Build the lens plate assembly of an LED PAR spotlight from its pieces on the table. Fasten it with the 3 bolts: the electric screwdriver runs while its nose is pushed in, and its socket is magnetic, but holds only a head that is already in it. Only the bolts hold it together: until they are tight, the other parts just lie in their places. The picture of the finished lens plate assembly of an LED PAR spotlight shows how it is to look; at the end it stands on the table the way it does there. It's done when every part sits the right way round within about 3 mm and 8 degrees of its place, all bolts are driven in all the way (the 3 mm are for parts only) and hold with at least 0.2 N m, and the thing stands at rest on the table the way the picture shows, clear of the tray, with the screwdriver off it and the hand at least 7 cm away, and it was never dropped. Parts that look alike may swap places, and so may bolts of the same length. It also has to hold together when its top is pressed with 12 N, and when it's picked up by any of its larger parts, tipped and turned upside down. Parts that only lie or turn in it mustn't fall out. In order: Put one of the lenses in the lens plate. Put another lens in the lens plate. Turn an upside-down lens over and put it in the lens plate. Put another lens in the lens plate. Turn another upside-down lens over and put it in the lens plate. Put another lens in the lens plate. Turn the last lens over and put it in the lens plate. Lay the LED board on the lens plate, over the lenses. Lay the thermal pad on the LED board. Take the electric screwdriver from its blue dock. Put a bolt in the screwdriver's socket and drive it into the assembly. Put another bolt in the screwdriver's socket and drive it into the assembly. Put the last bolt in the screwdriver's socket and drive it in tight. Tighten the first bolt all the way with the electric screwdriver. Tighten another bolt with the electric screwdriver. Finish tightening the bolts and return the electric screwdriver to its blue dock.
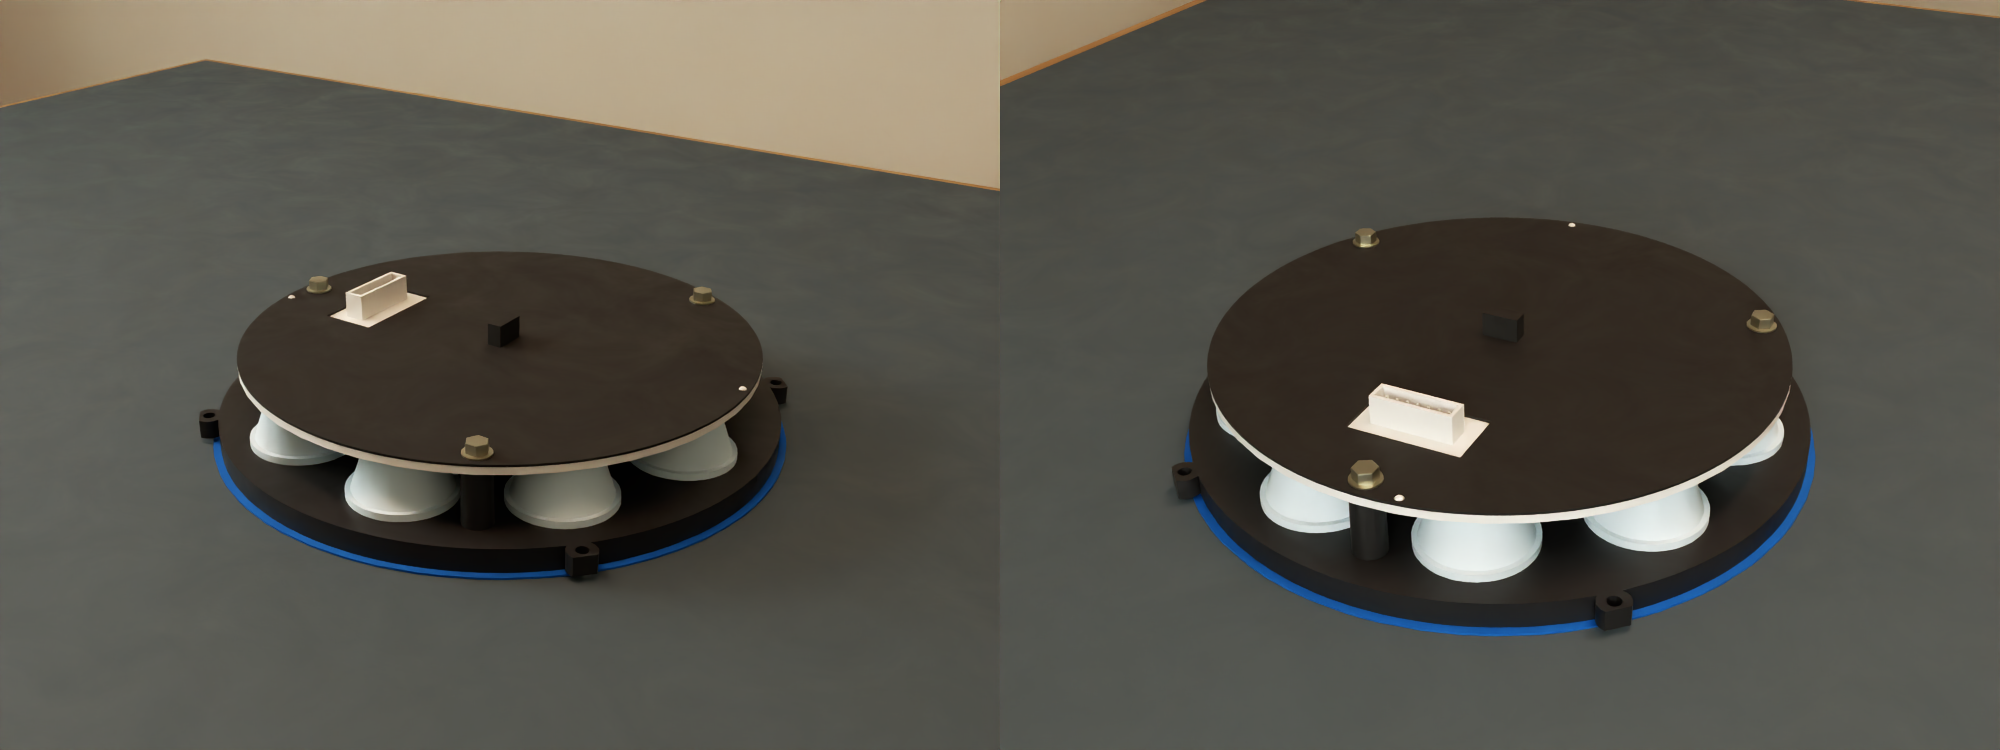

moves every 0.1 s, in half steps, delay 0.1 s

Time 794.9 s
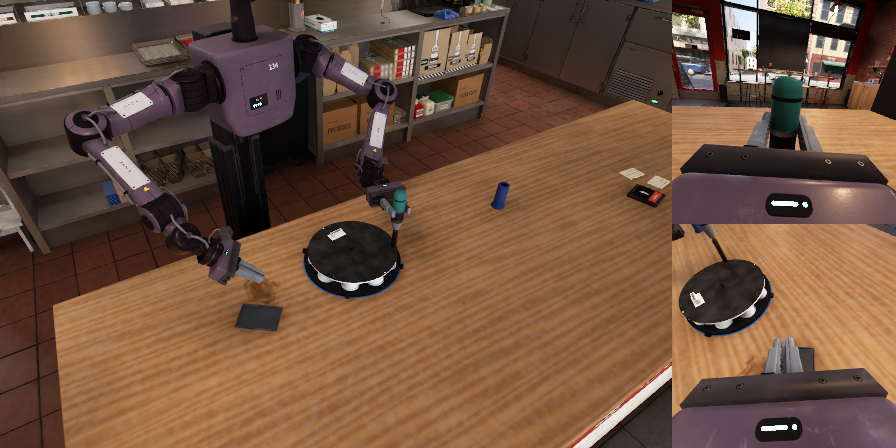C540 R455698434576565504503502400005e352620481 L549683483532493406405499467036e543650611

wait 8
L499506504
L499498504
L499488504
L499478504
L507462510500498500500
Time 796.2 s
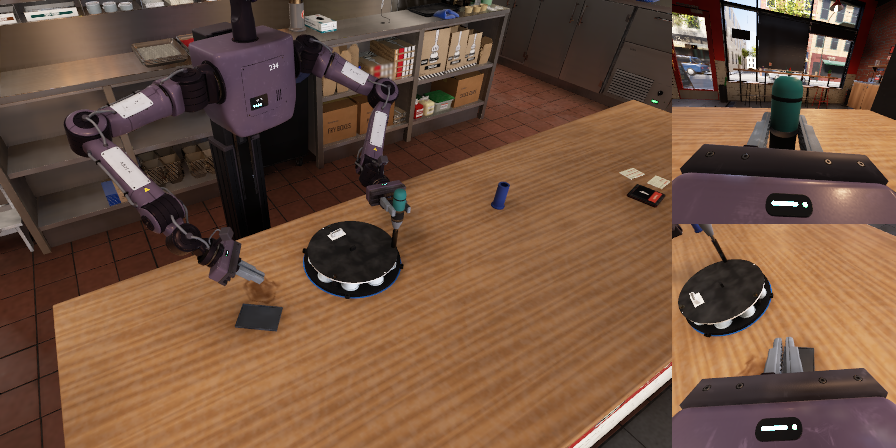C540 R455699434576565504503503400005e352620481 L549682482532494406405500468036e543649612

L522440518499494501500
L543446533500488500500
L569464547499480499500e510478530
L585478556499474499500
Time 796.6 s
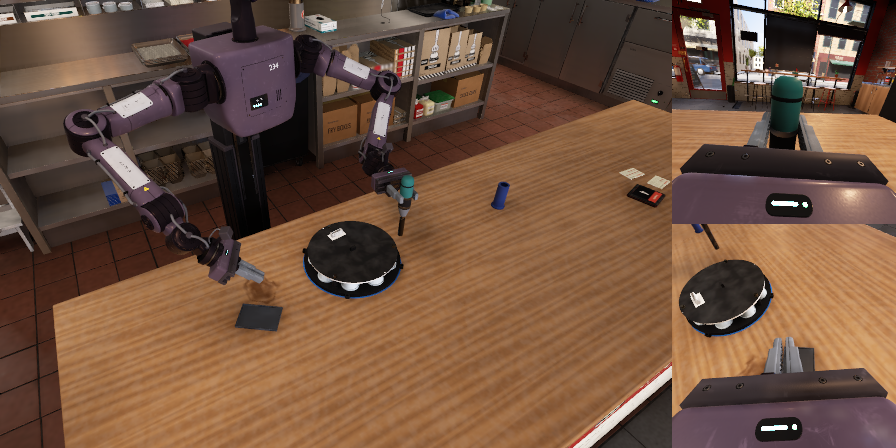C540 R455698434576565504503502400005e352620481 L556672487539494408408500461036e546645617

L589482558497472500500
L589482561499474501500
L586482563500474500500
L586482563499472499500e503486523
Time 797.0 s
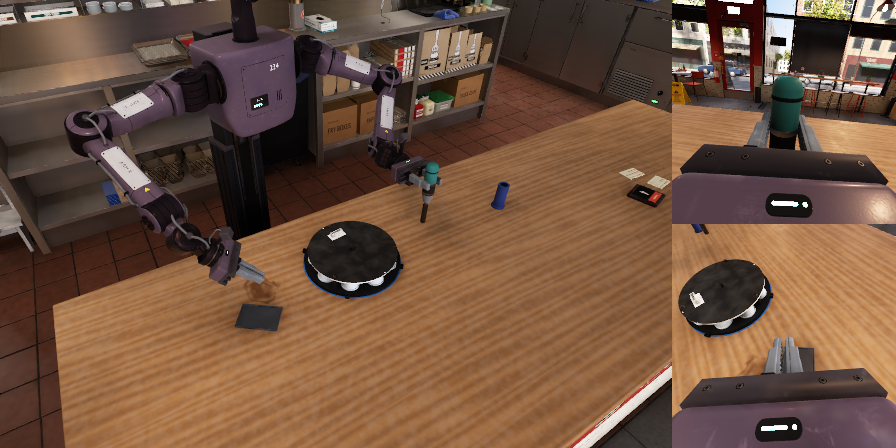C540 R455699434576565504503503400005e352620481 L576669500557494418418499443036e547642625

L587484562499472499500
L589484561500474500500
L589484563500472500500
L586482563499472499500
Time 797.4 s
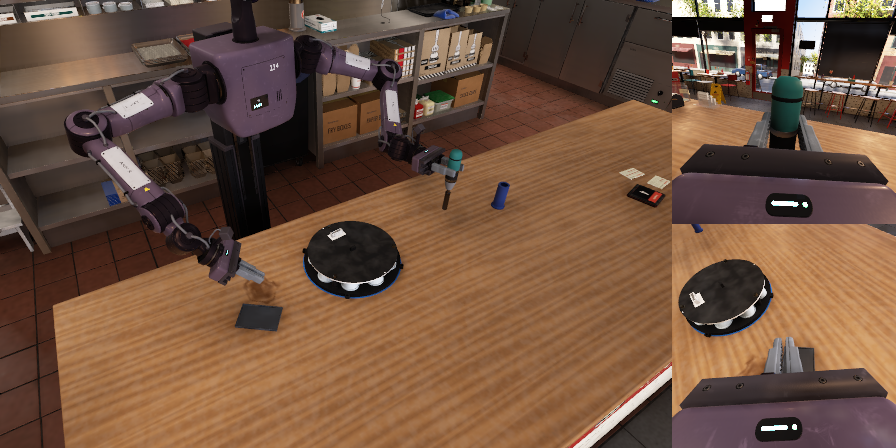C540 R455699434576565504503502400005e352620481 L595666513572494431431500427036e547639631

L585482562500474500500
L586482563500474500500
L585482562499472499500e503490500
L585482562499472499500
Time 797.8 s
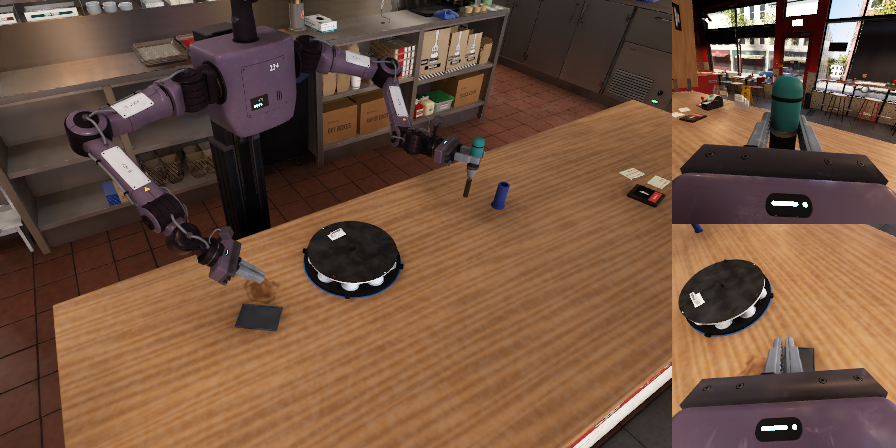C540 R455698434576565504503502400005e352620481 L615663526585493448448500415036e547638634

L583482561500474500500
L582482562500474500500
L582482562500472500500
L582482562500472500500
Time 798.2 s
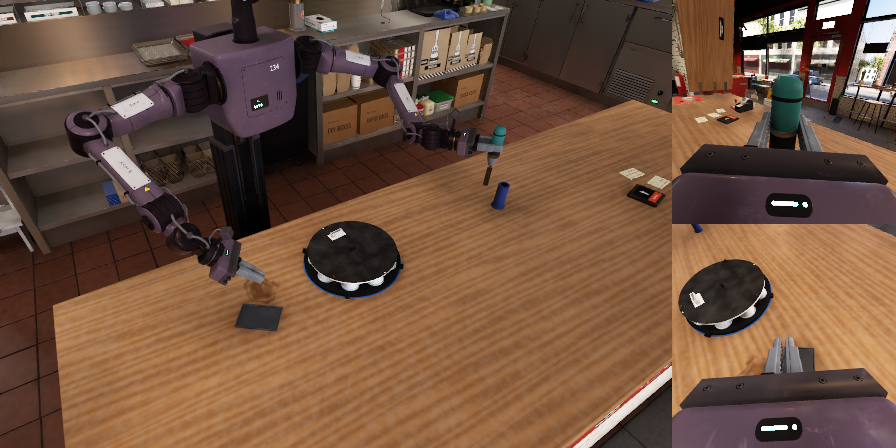C540 R455698434576565504503502400005e351620481 L634659540594493466466500406036e548636634

L582482562500474500500
L575490558500476500500
L563504550500478500500
L543518536500484500500
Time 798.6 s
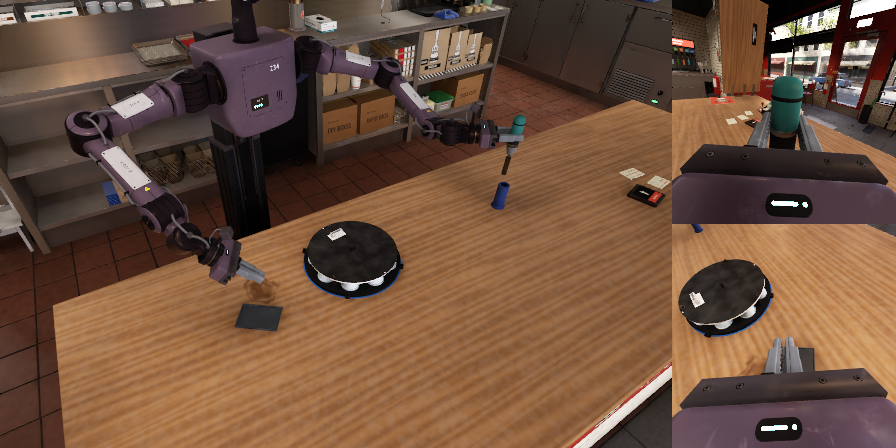C540 R455698434576565504503502400005e351620481 L652657552599493485485500401036e548637631

L517526517
L500522503
hold
hold
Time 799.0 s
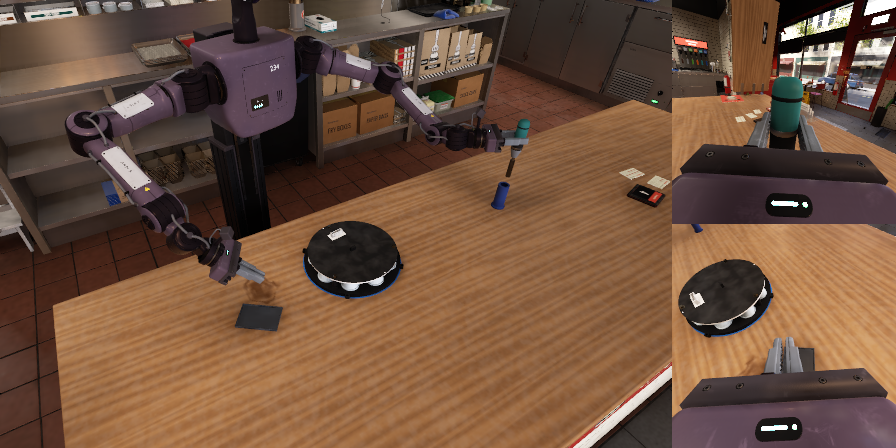C540 R455698434576565504503502400005e351620481 L656662556599493490490500400036e548640627

hold
hold
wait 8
L496500501
L496510501
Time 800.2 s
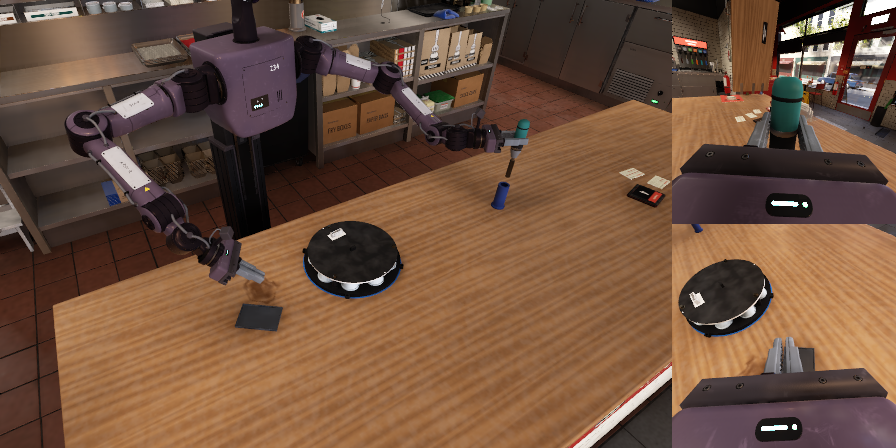C540 R455698434576565504503502400005e351620481 L656662555599493490490500400036e548640627

L496526501
L496544501
L496558501
L496566501
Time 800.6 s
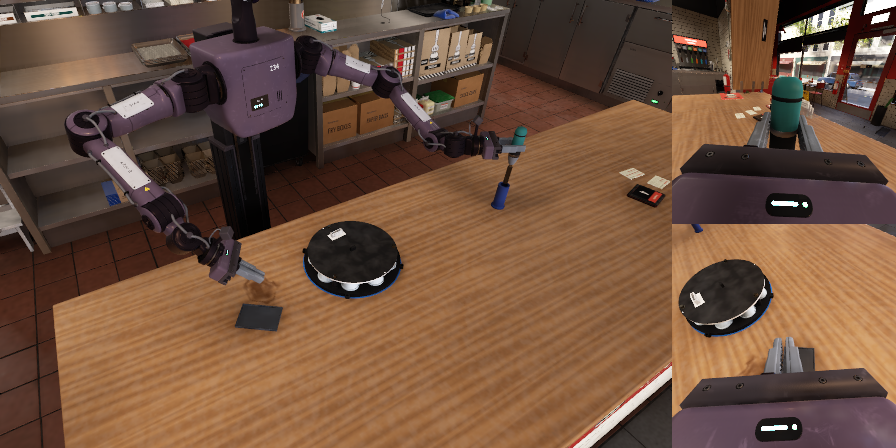C540 R455698434576565504503502400005e351620481 L656671555599493490490500400036e547642624

L499566501
L497560503
L497550503
L497534503
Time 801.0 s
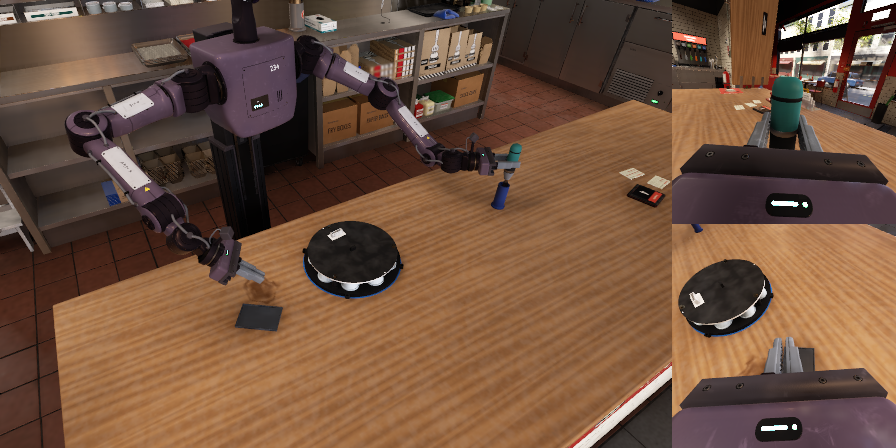C540 R455699434576565504503502400005e351620481 L656685555599493490490500400036e544650616

L497522503
L497514503
L496512501
hold
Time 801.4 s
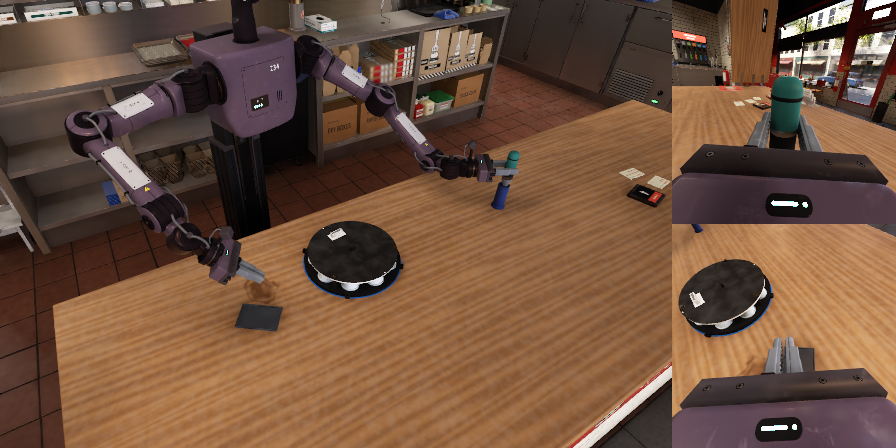C540 R455698434576565504503502400005e351620481 L656691555599493490490500400036e541654611

L497498503
L497496503
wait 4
L497496503
L497500503
L497506503499500501526
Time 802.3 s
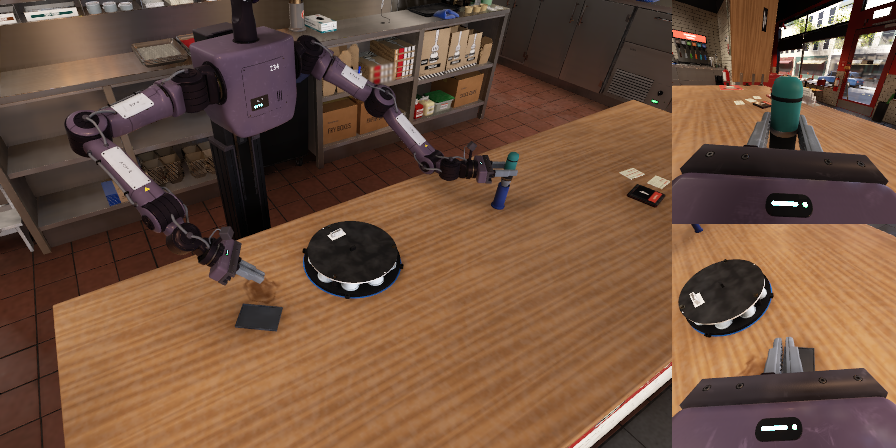C540 R455699434576565504503502400005e351620481 L656692555599493490490500400036e541655610

hold
L497500500499500499500
hold
hold
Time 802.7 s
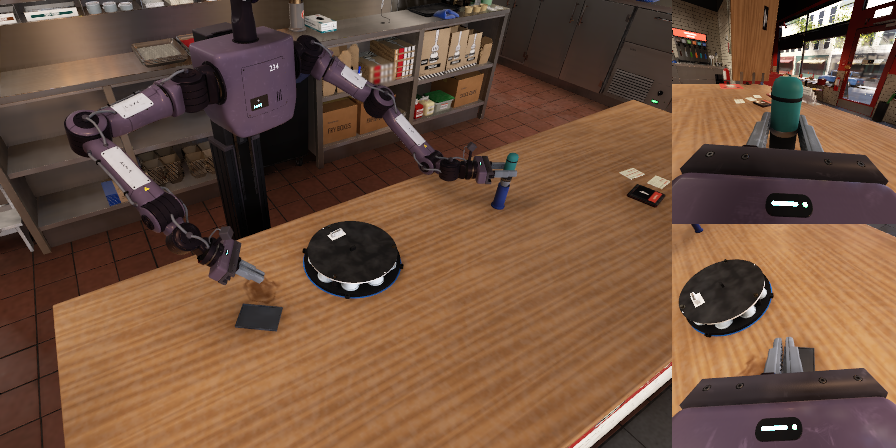C540 R455698434576565504503502400005e352620481 L656693555599494490490499400044e540655609

hold
R499498504500500500540 L493498504
R497498503500500500540 L479498505
R499498501500500500540 L461498506
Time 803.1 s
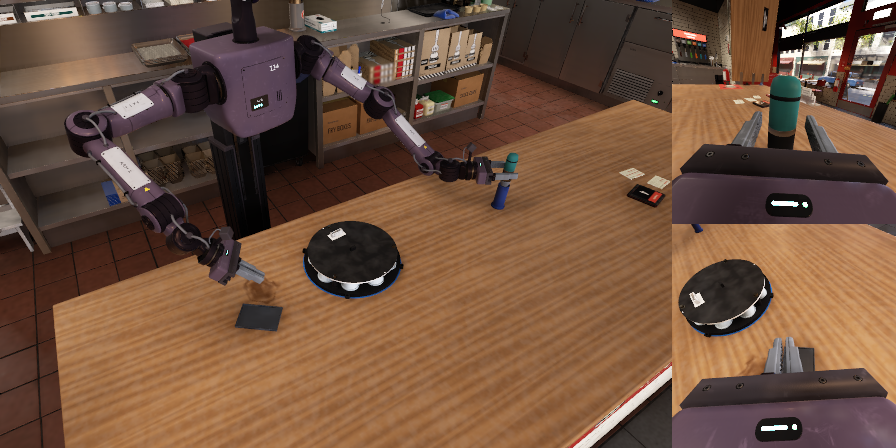C540 R455699434576565504503503400005e351620481 L655693555599493490490499400062e540655609

R499498501500500500540 L439496508e511484546
R500498503500500500540 L428498511
R500498503500500500540 L439498511
R500498503500500500532 L459500505
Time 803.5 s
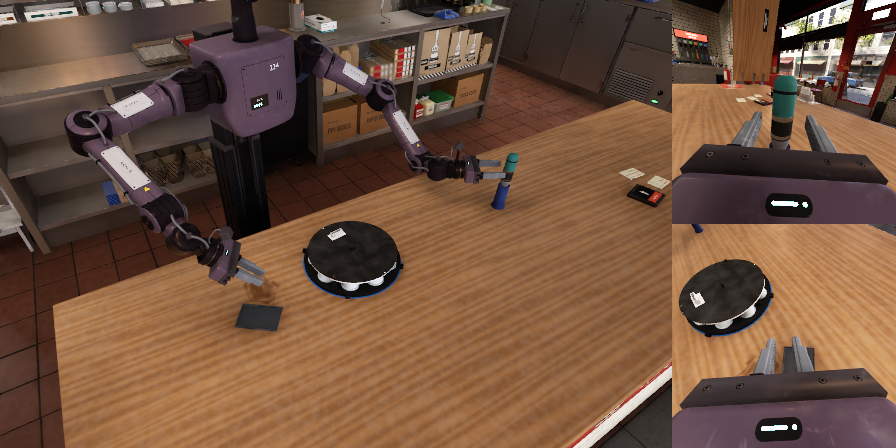C540 R455698434576565504503503400030e352620481 L643692556599494490490499400062e543652620

L482500502
L493500502
R499498501
hold
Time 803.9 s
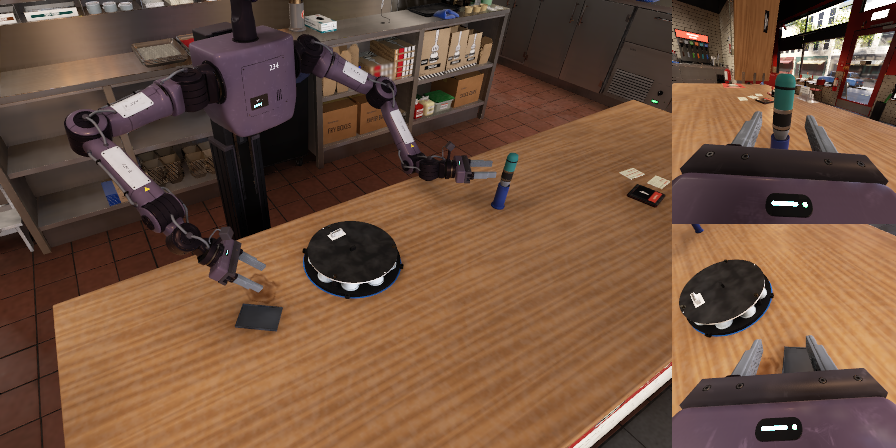C540 R455699434576565504503503400062e352620481 L638693557599494490490499400062e543652622

hold
hold
hold
hold
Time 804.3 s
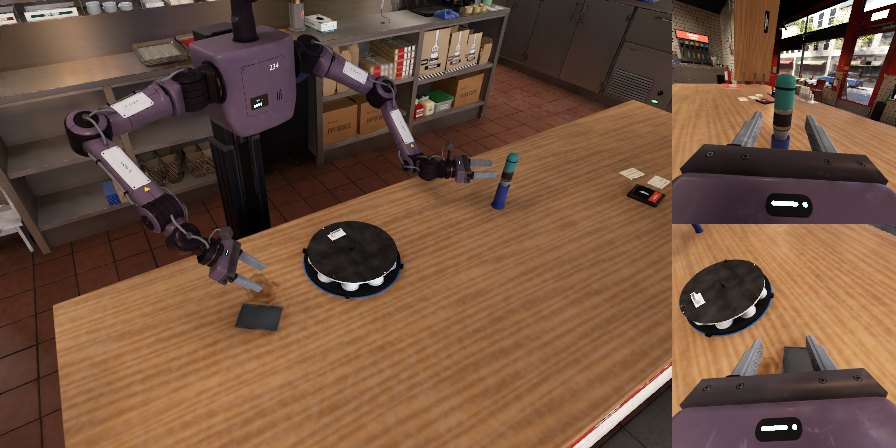C540 R455698434576565504503503400062e352620481 L638693557599493490490499400062e543652622

hold
hold
hold
hold
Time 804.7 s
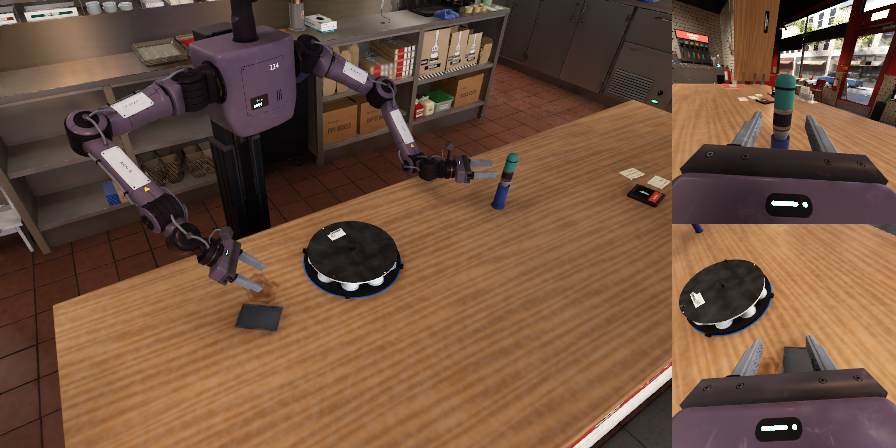C540 R455698434576565504503503400062e352620481 L638693557599493490490499400062e543652622

done
